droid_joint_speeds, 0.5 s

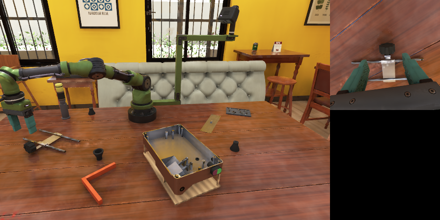R joints 37 63 -58 49 16 105 92, 306 -483 124, 0 1 -100, -38 -93 -1, 70. Camera 1075 -6 535, -90 12 -42, 13 99 1

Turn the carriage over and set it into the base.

[0.05, 0.09, -0.02, -0.16, 0.01, 0.07, 0.20, 0.26]
